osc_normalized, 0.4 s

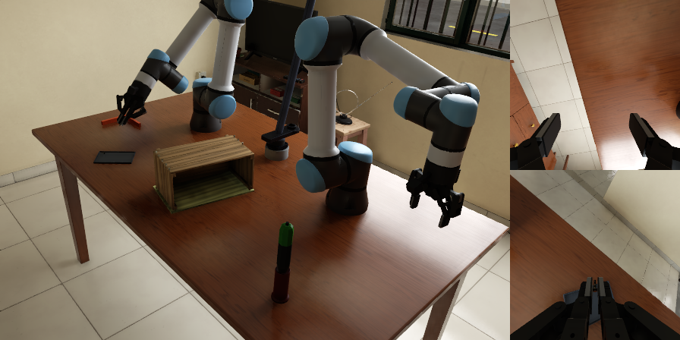R 522 -317 952, 69 13 -71, 52 -77 37, 7. L 275 794 1021, -1 -1 -100, -21 -98 1, 84. Camera 1223 1163 1638, -60 -63 -49, -74 67 4

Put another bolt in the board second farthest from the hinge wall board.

[-0.255, 0.392, 0.309, -0.421, 0.036, 0.510, 0.82, 0.000, 0.000, 0.000, 0.000, 0.000, 0.000, -0.96]
